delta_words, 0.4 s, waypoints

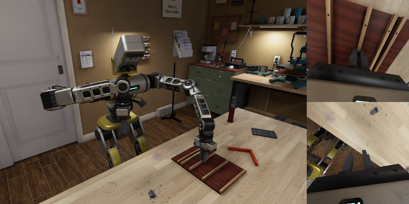R -126 424 756, 0 100 0, 0 0 -100, 27. L 269 651 838, -1 100 -1, -63 0 78, 7. Base. Camera 679, 0 36 93, 100 0 0

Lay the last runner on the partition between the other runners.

R right 0 tipaway 0 L down 6 near 1 tipright 1 close 7 B500500500
